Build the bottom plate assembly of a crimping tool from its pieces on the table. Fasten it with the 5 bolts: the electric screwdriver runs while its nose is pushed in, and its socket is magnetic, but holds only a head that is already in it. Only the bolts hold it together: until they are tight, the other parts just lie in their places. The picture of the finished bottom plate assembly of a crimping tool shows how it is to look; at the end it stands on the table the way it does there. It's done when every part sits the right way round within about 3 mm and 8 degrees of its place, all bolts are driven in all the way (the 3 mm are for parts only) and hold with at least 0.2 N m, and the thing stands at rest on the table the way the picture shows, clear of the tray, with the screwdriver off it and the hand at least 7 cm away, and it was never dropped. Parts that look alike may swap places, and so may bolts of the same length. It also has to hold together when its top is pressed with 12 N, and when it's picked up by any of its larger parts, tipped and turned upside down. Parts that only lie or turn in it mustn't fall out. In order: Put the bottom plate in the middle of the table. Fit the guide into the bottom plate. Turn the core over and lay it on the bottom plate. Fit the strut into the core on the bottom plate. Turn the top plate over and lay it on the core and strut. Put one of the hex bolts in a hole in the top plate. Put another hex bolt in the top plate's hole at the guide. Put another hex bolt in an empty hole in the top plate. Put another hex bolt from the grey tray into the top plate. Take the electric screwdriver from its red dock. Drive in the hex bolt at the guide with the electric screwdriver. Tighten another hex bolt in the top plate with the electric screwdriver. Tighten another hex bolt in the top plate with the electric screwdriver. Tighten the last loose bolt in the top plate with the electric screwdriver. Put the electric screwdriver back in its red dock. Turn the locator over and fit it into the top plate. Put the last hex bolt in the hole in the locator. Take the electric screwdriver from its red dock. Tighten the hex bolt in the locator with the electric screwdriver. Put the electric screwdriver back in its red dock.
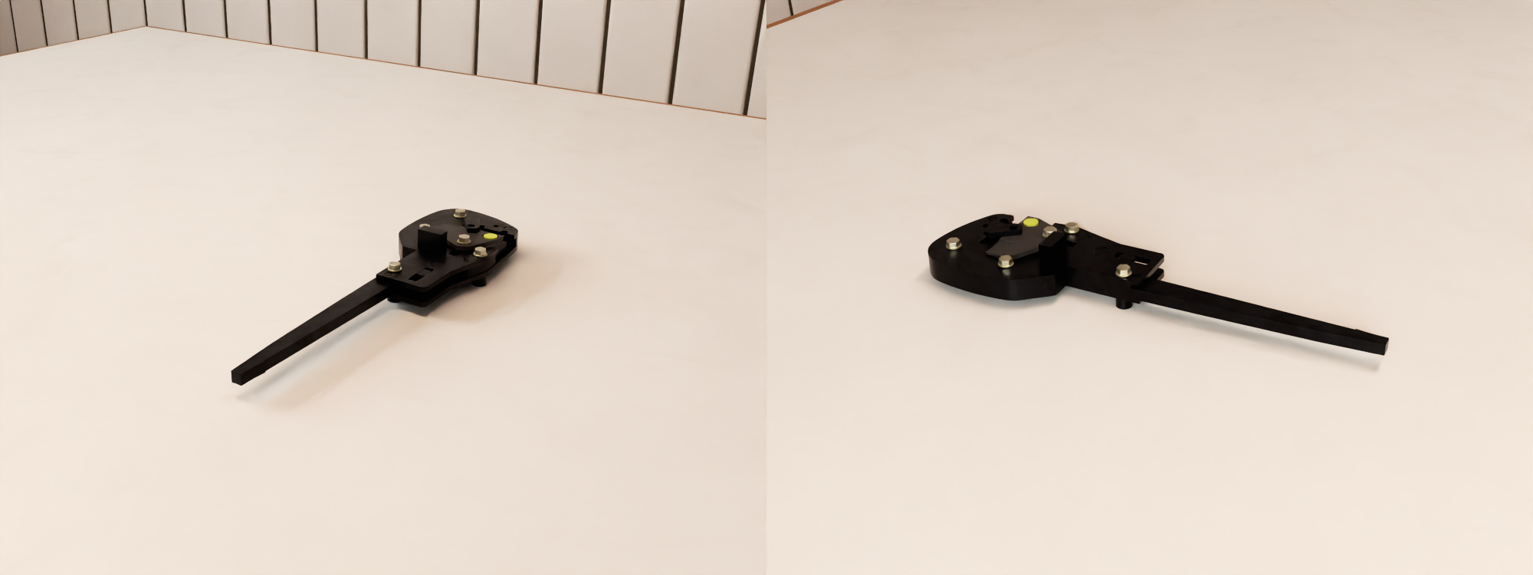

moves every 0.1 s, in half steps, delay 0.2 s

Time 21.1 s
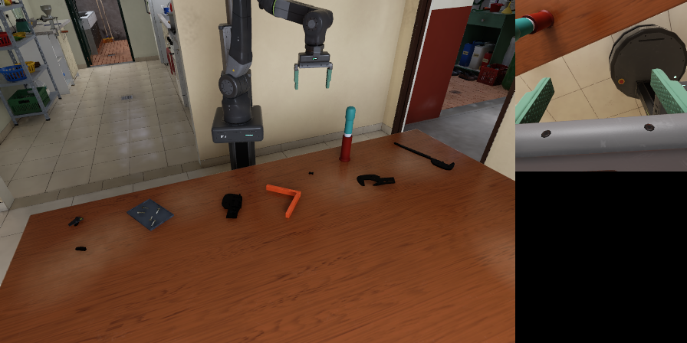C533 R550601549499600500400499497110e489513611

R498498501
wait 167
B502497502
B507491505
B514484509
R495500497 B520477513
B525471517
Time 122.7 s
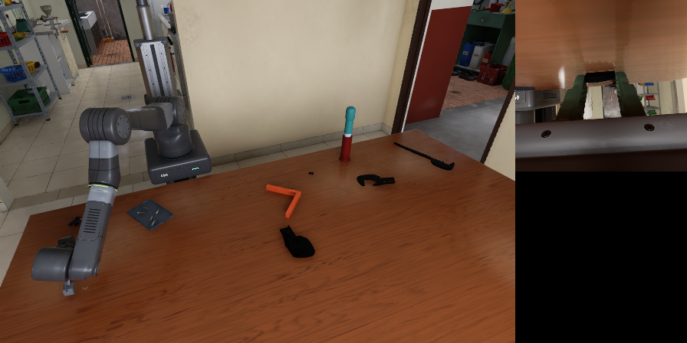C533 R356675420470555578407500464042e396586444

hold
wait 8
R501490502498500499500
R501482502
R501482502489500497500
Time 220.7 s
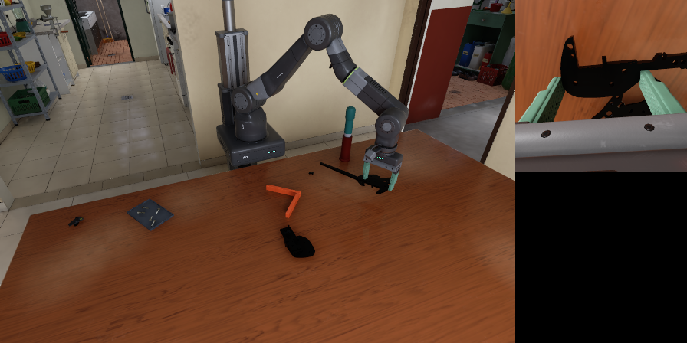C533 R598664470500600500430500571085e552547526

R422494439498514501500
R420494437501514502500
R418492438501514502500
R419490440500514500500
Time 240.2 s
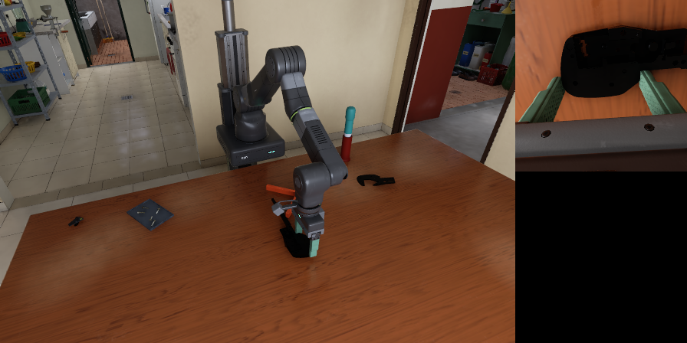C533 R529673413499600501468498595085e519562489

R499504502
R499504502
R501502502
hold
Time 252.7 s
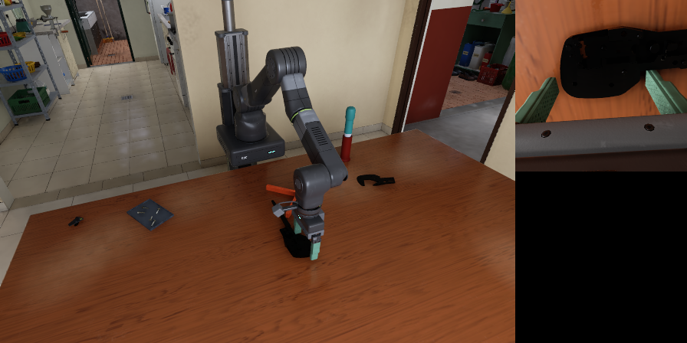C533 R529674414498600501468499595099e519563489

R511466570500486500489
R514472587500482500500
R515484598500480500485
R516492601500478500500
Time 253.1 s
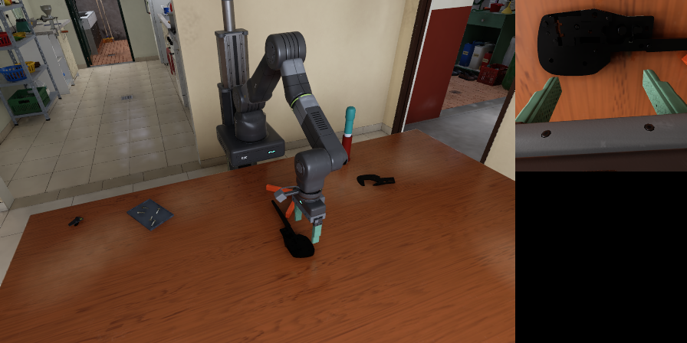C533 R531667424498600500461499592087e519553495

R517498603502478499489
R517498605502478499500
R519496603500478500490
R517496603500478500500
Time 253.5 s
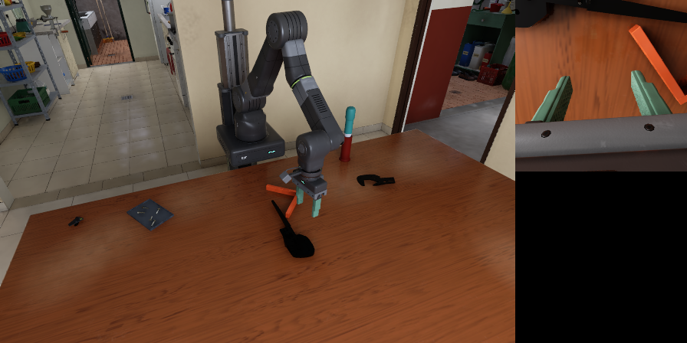C533 R535666447498600500446499584066e521541508

R515498604502478499489
R515500606502478499500
R517500605500480500494
R519498603500480500500
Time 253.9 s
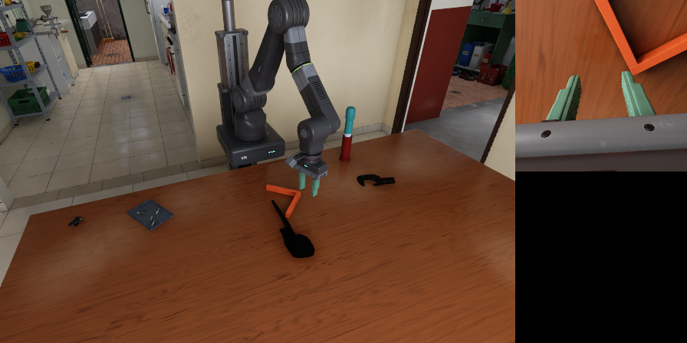C533 R538666470498600500432499573045e523533520

R520500600502478499497
R519504603502478499500
R517508597502480499500
R516514587502482499500
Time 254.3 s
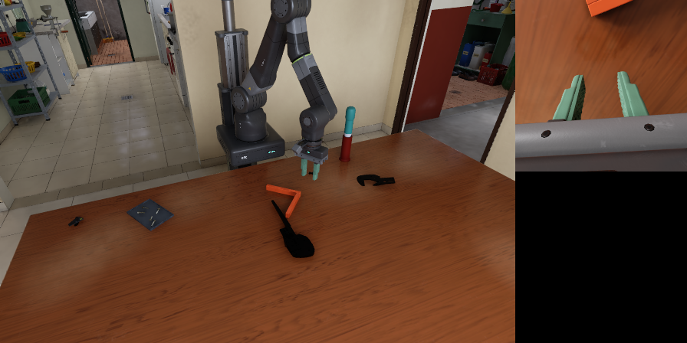C533 R543666492498600500421499561036e526527532

R511514568501486498500
R504508545499490498500
R500502523500494500500
hold
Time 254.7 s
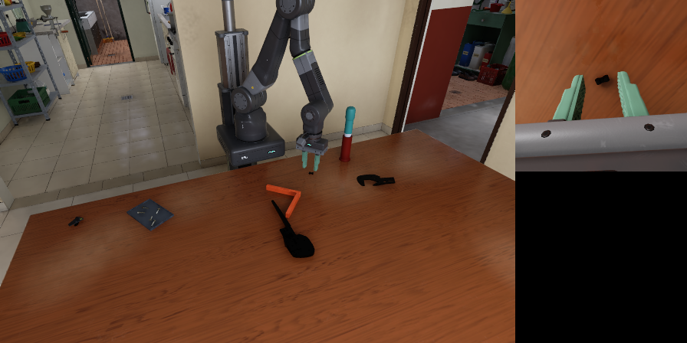C533 R546669510499600499414499551036e531525541

hold
hold
hold
hold
hold
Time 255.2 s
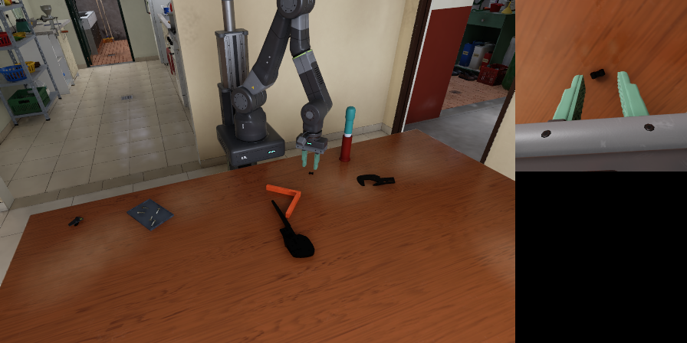C533 R546669511499600500413499549036e532525543

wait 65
R501502502500494500500
R504506505500486500500
R504508507500482500500
R502508508500482500500
R502506508502480499500
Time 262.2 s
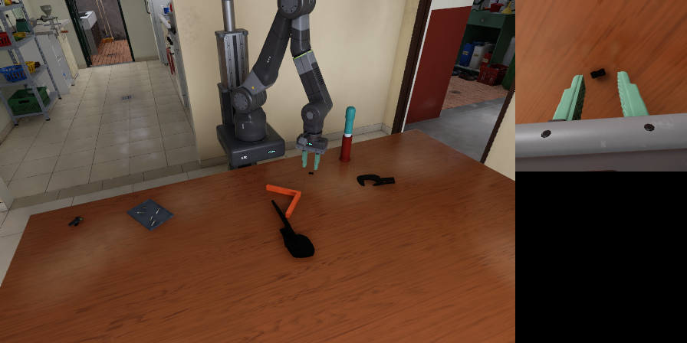C533 R547670512499600500410499545036e532525543

R504506505501480498500
R504508505499480498500
R504508505500484500500
R501508504
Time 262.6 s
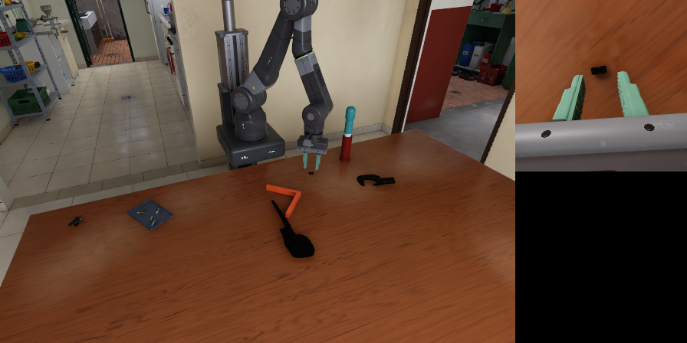C533 R548671513499600500405499531036e534526542

R498510501
R498510501
R498510501
R498508501
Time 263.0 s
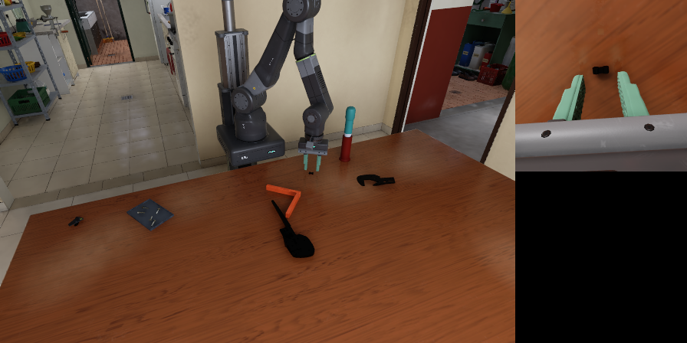C533 R548674513499600500403499524036e537528542

R498508499
R499506498
R500504500
R499504502
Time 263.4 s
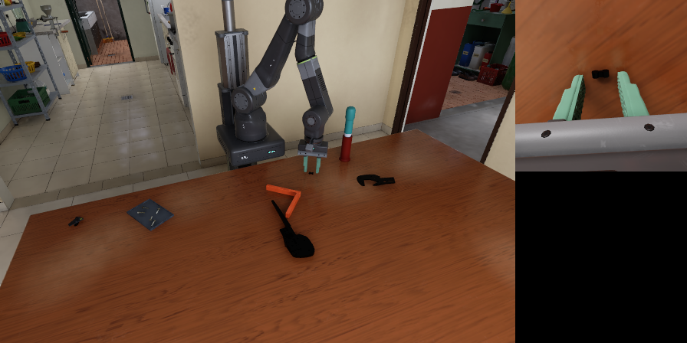C533 R548676513499600500403499524036e538530540

R498504501
R498504501
hold
R498502501
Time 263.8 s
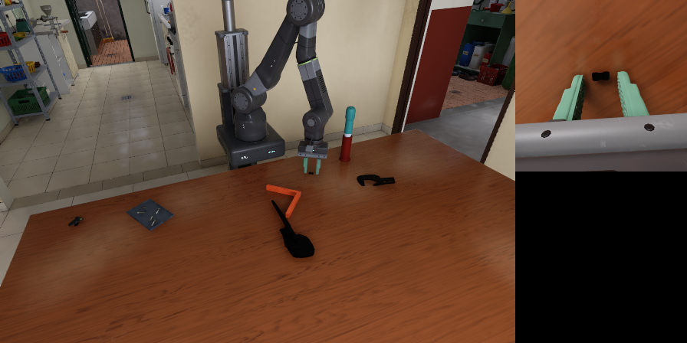C533 R548677513499600500403499524036e539530539

R498498501
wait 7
R498498501500500500464
hold
hold
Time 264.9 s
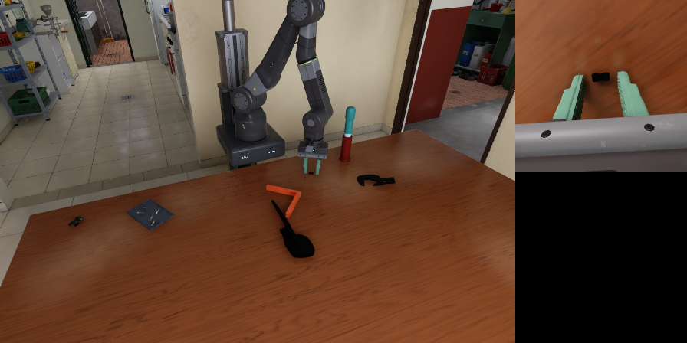C533 R548677513499600500403499524036e539531539

hold
hold
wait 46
R499498502504498499500
R499496502508494498500
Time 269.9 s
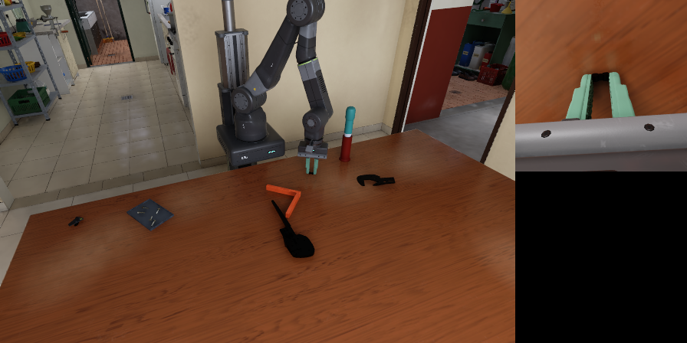C533 R548677513499600500403499524018e539531539

R498496501515490496500
R498494501522488496500
R498494501528486496500
R499494502532484495500
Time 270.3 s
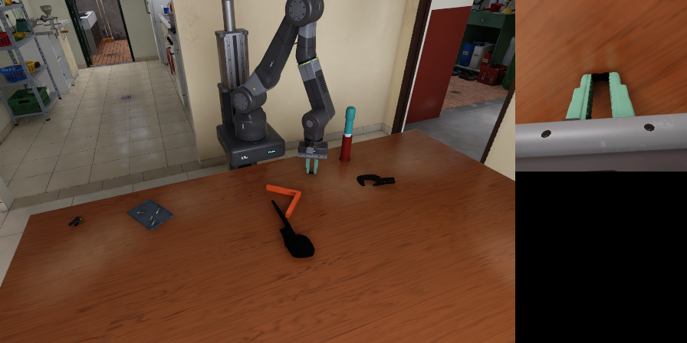C533 R548677513501600507402499520018e538530537

R498494501532484495500
R498496501532484497500
R498496501533482499500
R498496501531482500500
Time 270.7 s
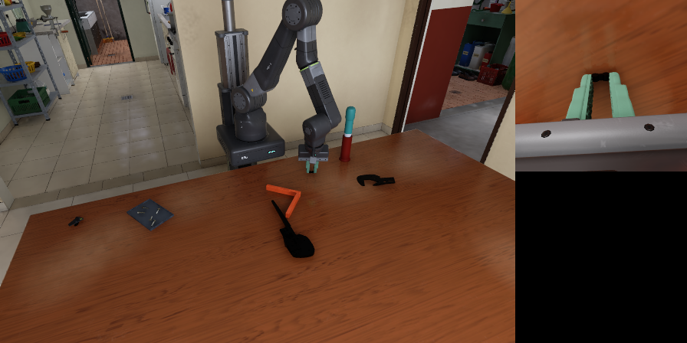C533 R548676514502596526400500509018e535533529

R498496501532484501500
R498498501532484501500
R498500501532484501500
R496498501530484504500
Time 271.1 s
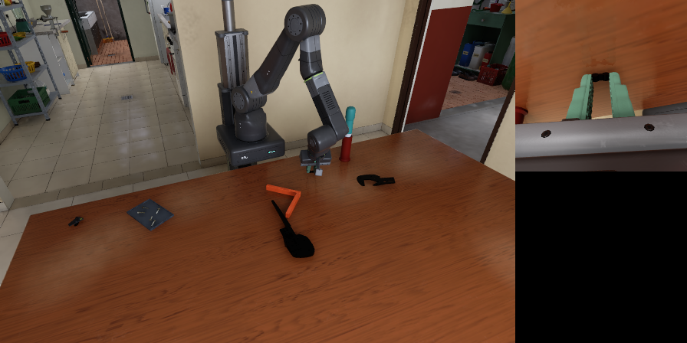C533 R548675513497585552400500495018e537540520

R497498503531484506500
R497500503531484506500
R496502501528484504500
R498502501522488504500
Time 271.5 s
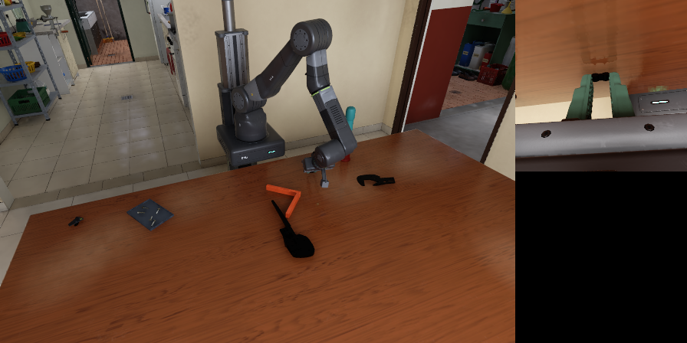C533 R548675513489573568401500484018e542550512

R499500502514492504500
R499500502509494502518
hold
hold
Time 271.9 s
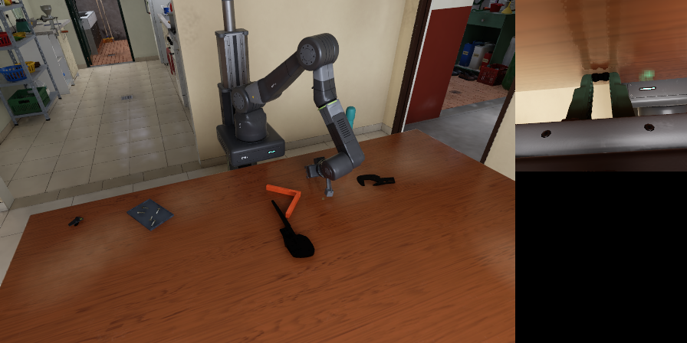C533 R548675513478557579404500473018e546559507

hold
hold
hold
hold
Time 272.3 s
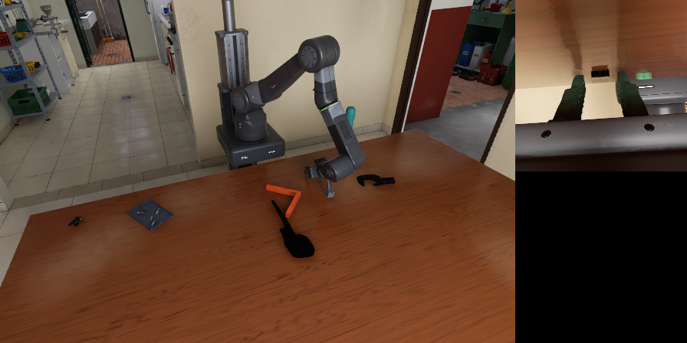C533 R548675513477556580404501472036e547560507

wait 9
R498494501
R498486501498500501500
R498484501491500498500
R500488500481500493500
R500494500473500491500
R499498498466500491500
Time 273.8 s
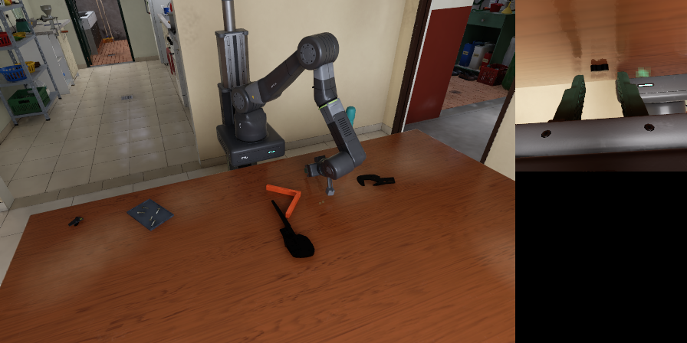C533 R548673513477558578404500472036e546557509

R499500498464500489500
R499500496466498489500
R499500496466498489500
R501500496464500489500
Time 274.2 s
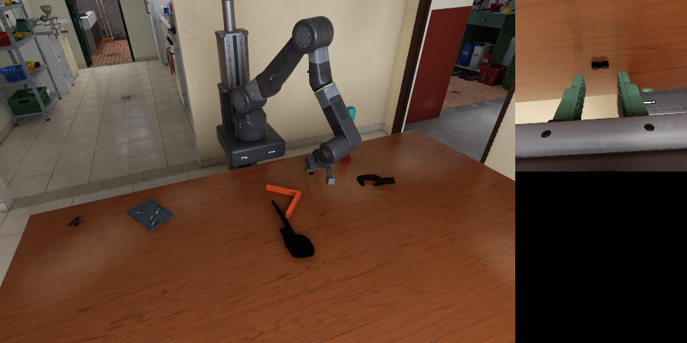C533 R548673513482576562404500472036e542546517

R501500498464500489500
R499500496464498489500
R499498496464498489500
R501498496466500489500
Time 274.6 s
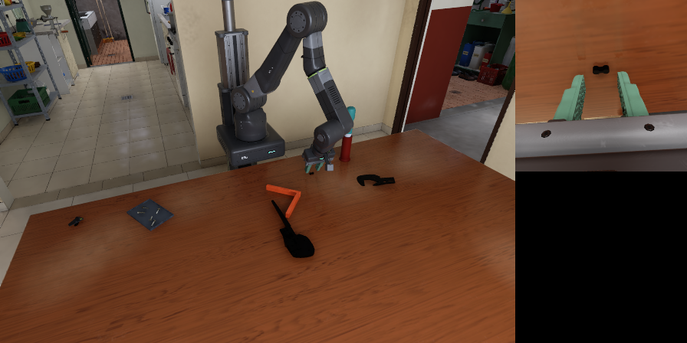C533 R549673512489591539404501471036e538536527

R501498496468500488500
R499498496469500492500
R499496498476500494500
R500496500484498494500
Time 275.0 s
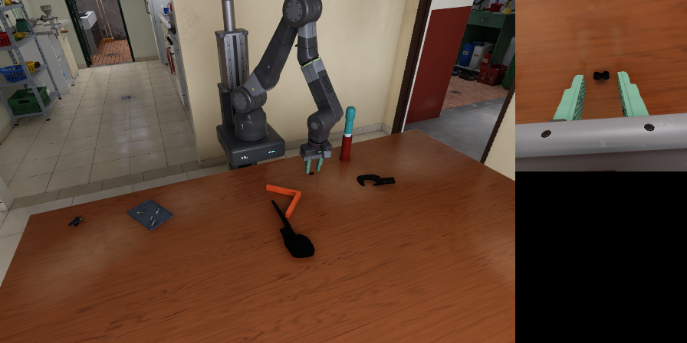C533 R549673511496599514405501470036e536530536

hold
R500498500498500499500
hold
R498500501
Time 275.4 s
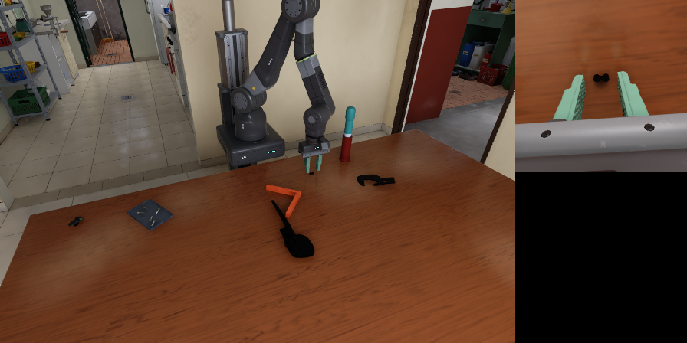C533 R549673510500600501405500469036e535528540

hold
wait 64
R498504501
R496508501498502501500
R496508501
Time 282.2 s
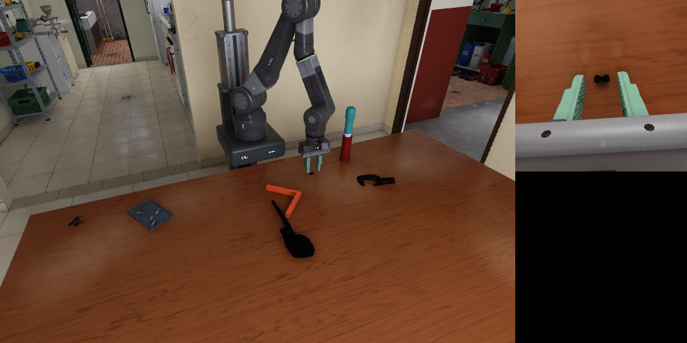C533 R549673510500600501405500470036e535528540

R499508502
R499508502
R498508501
R498506501
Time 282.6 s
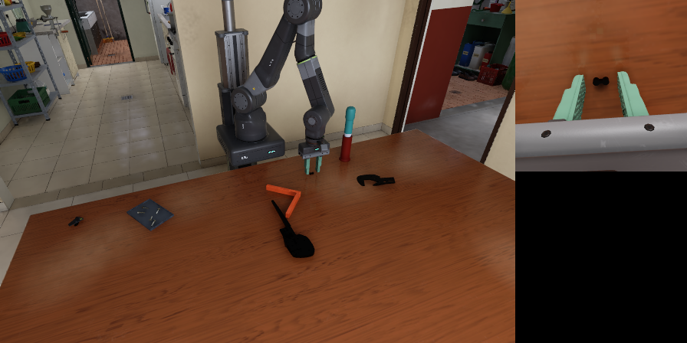C533 R549675510499600500405499470036e537529539

R498506501
R499504502
R499502502
R498502501
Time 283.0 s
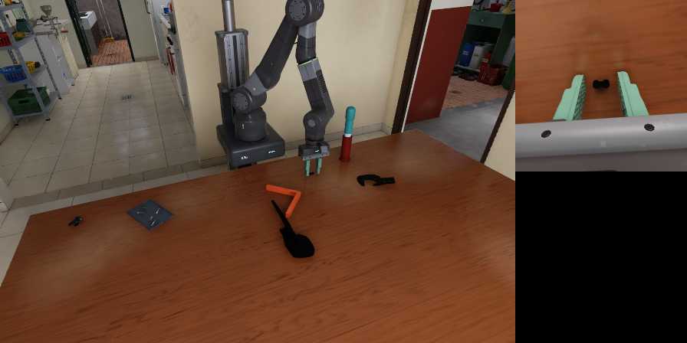C533 R549676510499600500405499470036e539530538

R498504501
R498504501
R498504501
R498498501
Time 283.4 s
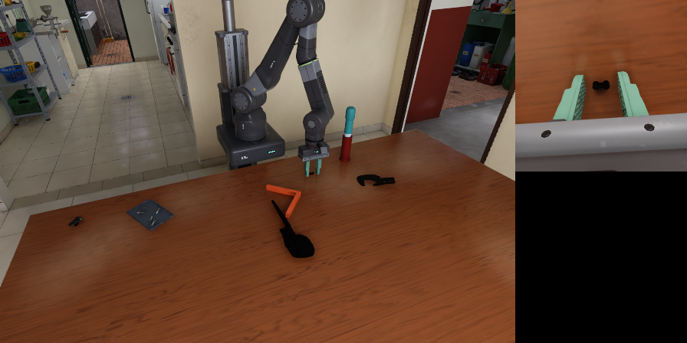C533 R549677510499600500405499470036e539531538

hold
hold
hold
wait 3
R498496501
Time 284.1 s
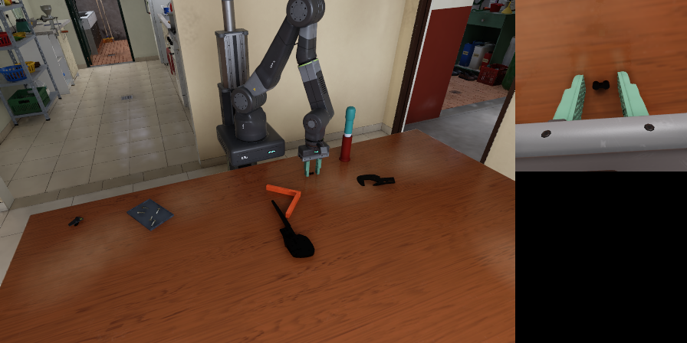C533 R549677510499600500404499470036e539531538

R498494501500500500464
R498494501
hold
hold
hold
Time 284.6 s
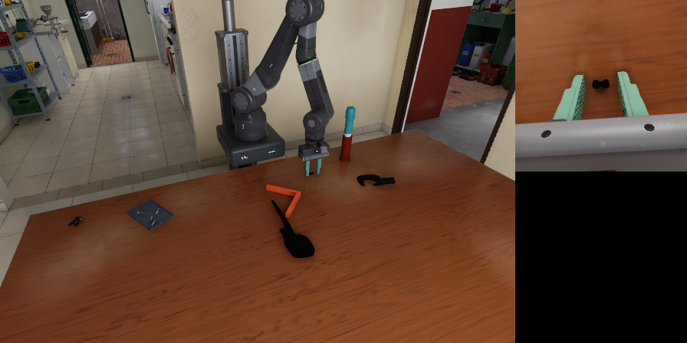C533 R549676510499600500405499470028e539530538

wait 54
R498498501
R498488501
R497476497
R492462477499494498500
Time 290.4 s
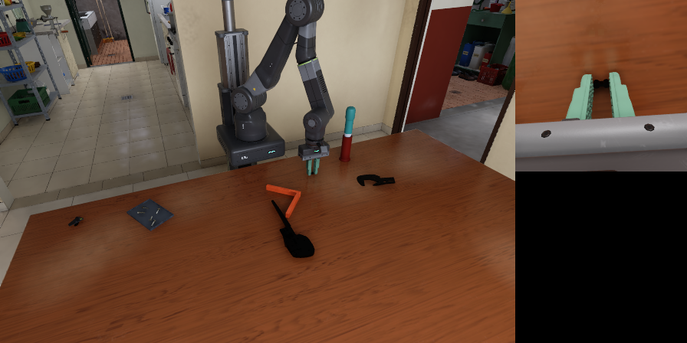C533 R549676510499600500405499470018e538530538

R485454454500486500500
R475458432500480500500
R470466415500474500500
R468478407500472500500
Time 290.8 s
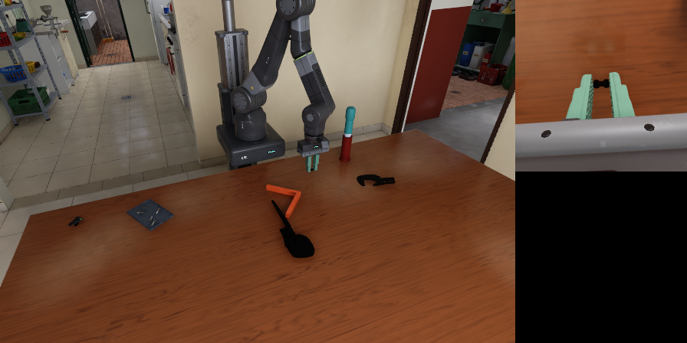C533 R547667503500600500407500463018e531526540

R467490405498472501500
R469498405498472501500
R468500403499472502500
R467498403498472501500
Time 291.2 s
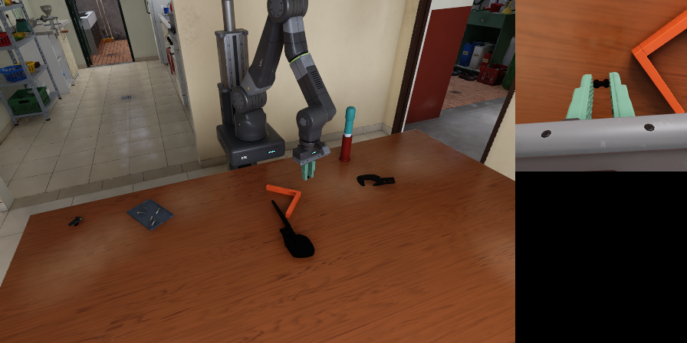C533 R540664483501600501417501445018e524526531

R467498403498472501500
R467496403498472501500
R468496403500470500500
R470496402500470500500
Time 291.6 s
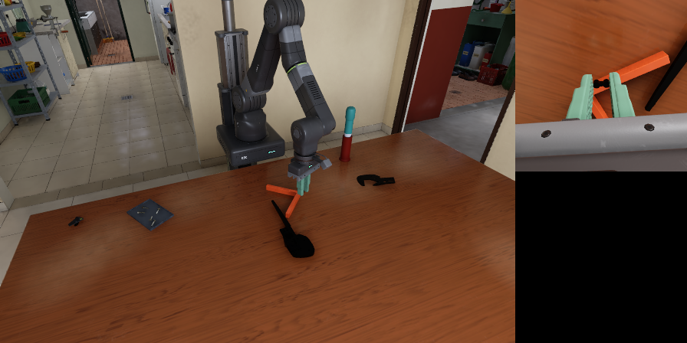C533 R533664463500600501429501430018e520532519

R470498402498472501500
R469502405498472501500
R470508407498472501500
R474516416498476501500
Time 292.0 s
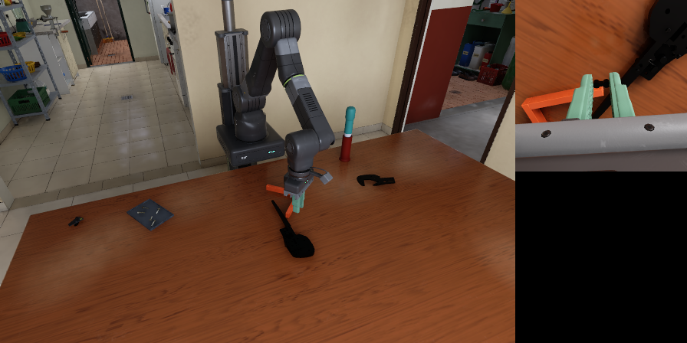C533 R526663439500600501449501414018e516540507

R479520433498480501500
R486524465498488499500
R495522491
R498512501500500500500
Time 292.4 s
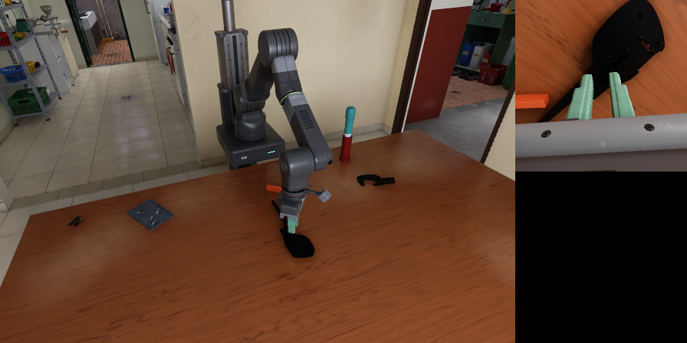C533 R521668422500600501465501406018e514551495

hold
hold
hold
hold
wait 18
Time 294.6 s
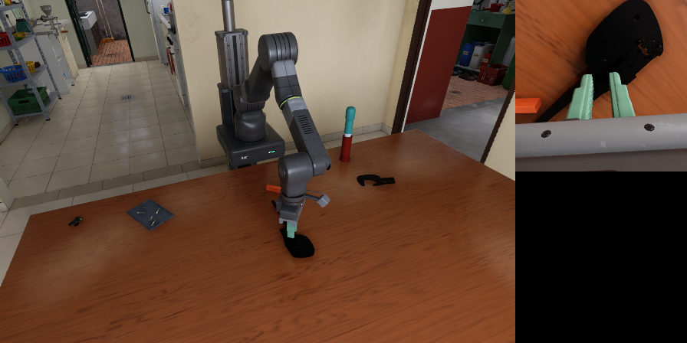C533 R520670421501600501465501406018e514553493

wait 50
R499500504498500501500
R497504505
R499506504
R499508502
R500508500
hold
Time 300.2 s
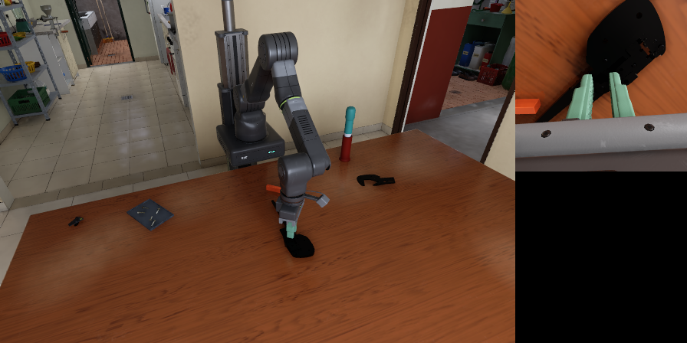C533 R520671422500600500465500406018e514553493

R501502502
R499502502
hold
R501500502
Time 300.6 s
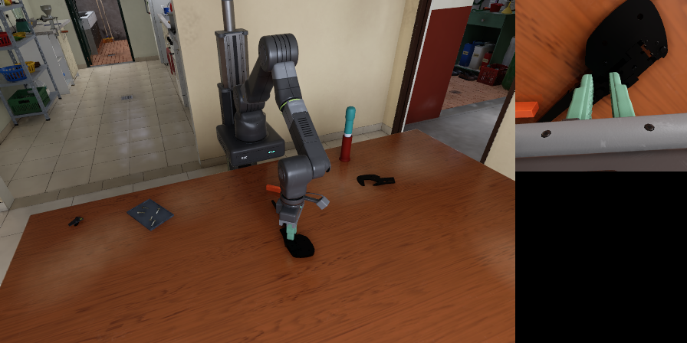C533 R520673422500600500465500406018e514554493

R501502502
hold
R501498502
hold
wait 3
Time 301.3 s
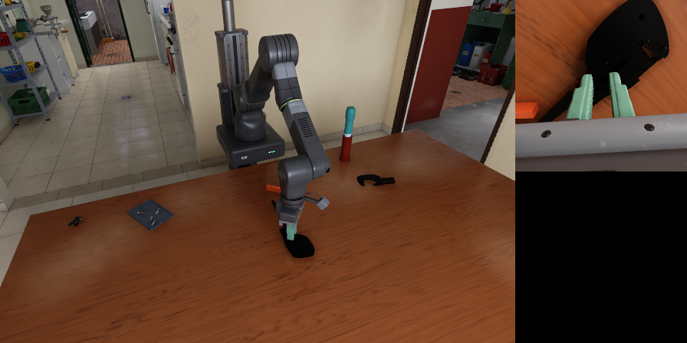C533 R520673422500600500465500406018e514554493

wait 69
R498498501500500500508
R497498497
R497498497
R499498496
R499498496
hold
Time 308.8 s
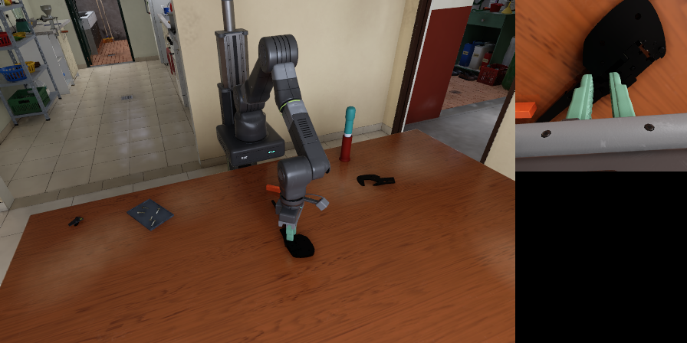C533 R520673421500600500465501406018e514555492

R500498500
R499498498
hold
hold
R499500498498500501515
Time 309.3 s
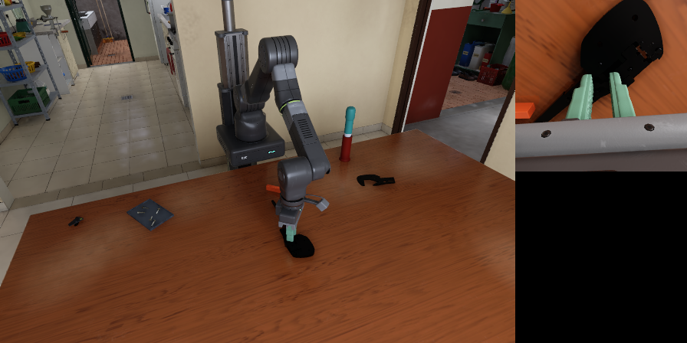C533 R520673420500600501465501406018e514555492

hold
hold
hold
hold
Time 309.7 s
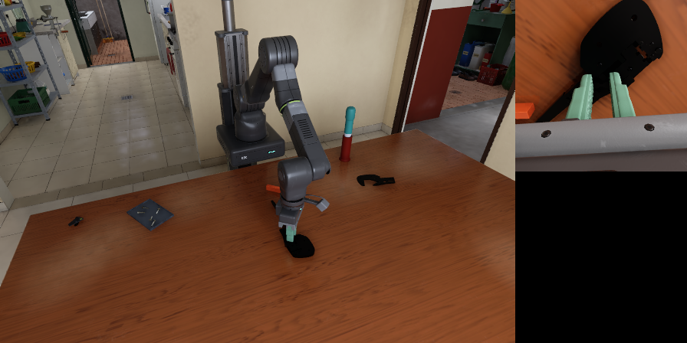C533 R520673420500600501465501406018e514555492

hold
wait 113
R499498502
R499490502
R501480502
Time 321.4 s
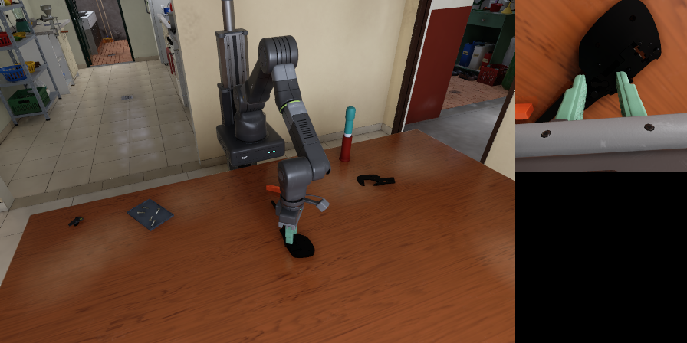C533 R520673420500600500465500406033e514555492

R516474512501500502500
R537472529502498506503
R556478544503498510500
R572486555503498512506
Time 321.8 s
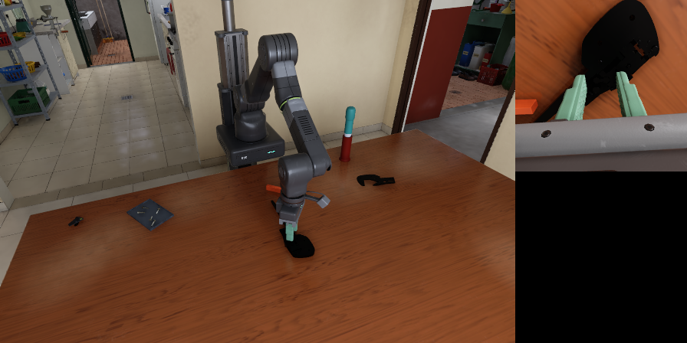C533 R521670421500600500465500406033e514553494

R578492557506498513500
R582494554506498515510
R580496556504500515500
R579498559504500513504
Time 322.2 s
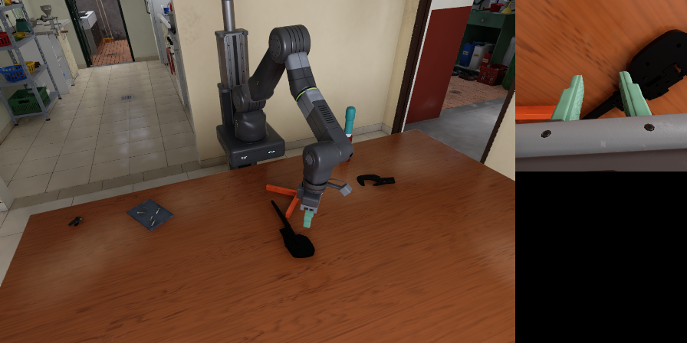C533 R536666432491600503467500406039e524550500

R577496559505498511500
R577494559506498513504
R577494559506498513500
R579496561506498513503
